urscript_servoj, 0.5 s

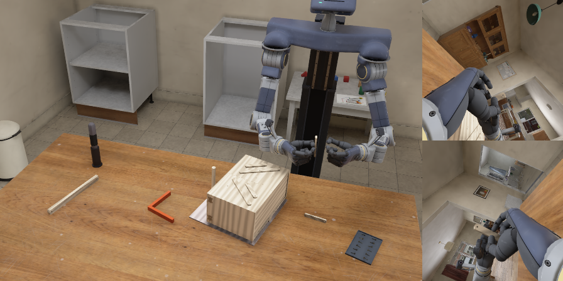R joints 8 26 -23 77 108 -38 13, 581 40 334, -3 94 33, 100 5 -4, 4, tips 18 33 107, 18 58 108, 7 45 63, -10 43 56, -22 42 51. L joints 40 31 -47 83 117 -41 17, 583 68 357, 1 -96 28, -100 -1 1, 12, tips 17 -28 107, 18 -66 108, 6 -44 74, -10 -41 65, -21 -39 59. Torso joints 602. Base. Camera 2016 47 1230, -81 -23 -53, -28 96 2
servoj([0.1416, 0.4468, -0.4067, 1.3445, 1.8907, -0.6651, 0.2342]) # right
rq_move(245) # right
set_thumb([0.018, 0.033, 0.107]) # right
set_index([0.018, 0.058, 0.108]) # right
set_middle([0.007, 0.045, 0.063]) # right
set_ring([-0.010, 0.043, 0.056]) # right
set_little([-0.022, 0.042, 0.051]) # right
servoj([0.6911, 0.5446, -0.8243, 1.4405, 2.0333, -0.7174, 0.2881]) # left
rq_move(223) # left
set_thumb([0.017, -0.028, 0.107]) # left
set_index([0.018, -0.066, 0.108]) # left
set_middle([0.006, -0.044, 0.074]) # left
set_ring([-0.010, -0.041, 0.065]) # left
set_little([-0.021, -0.039, 0.059]) # left
set_torso([0.602])
set_base([0.000, 0.000, 0.0000])

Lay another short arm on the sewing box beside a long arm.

rq_move(255) # right
set_thumb([0.019, 0.043, 0.101]) # right
set_index([0.020, 0.048, 0.103]) # right
set_middle([0.007, 0.044, 0.063]) # right
set_little([-0.021, 0.042, 0.051]) # right
servoj([0.7395, 0.5542, -0.7930, 1.4164, 2.0456, -0.8025, 0.2899]) # left
rq_move(222) # left
set_thumb([0.018, -0.027, 0.106]) # left
set_ring([-0.010, -0.040, 0.066]) # left
set_base([0.000, 0.000, -0.0001])
